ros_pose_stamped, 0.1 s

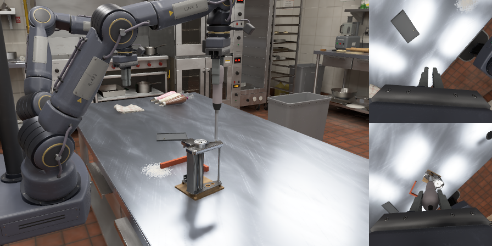R 547 -236 369, 0 0 -100, -72 -70 0, 35. L 434 329 277, 0 0 -100, -87 -50 0, 10. Base. Camera 34 -1049 529, 42 86 -30, 90 -45 0
right_pose: {position: {x: 0.5474, y: -0.2362, z: 0.3689}, orientation: {x: 0.921, y: -0.390, z: -0.001, w: 0.000}}
right_gripper: {position: 0.0348}
left_pose: {position: {x: 0.4337, y: 0.3288, z: 0.2768}, orientation: {x: -0.866, y: 0.501, z: 0.000, w: 0.001}}
left_gripper: {position: 0.0095}
base: {forward: 0.0000, left: 0.0000, turn_left: 0.000}

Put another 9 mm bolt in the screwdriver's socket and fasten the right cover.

right_pose: {position: {x: 0.5473, y: -0.2362, z: 0.3688}, orientation: {x: 0.921, y: -0.390, z: 0.001, w: 0.000}}
right_gripper: {position: 0.0248}
left_gripper: {position: 0.0098}
